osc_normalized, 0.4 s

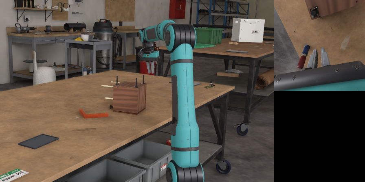R 551 -541 216, -3 -23 -97, 99 13 -7, 12. Base. Camera -501 1337 555, 51 -83 -21, -85 -53 3

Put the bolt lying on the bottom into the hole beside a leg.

[0.371, 0.425, 0.000, -0.182, -0.037, -0.252, 0.78, 0.000, 0.000, 0.000]
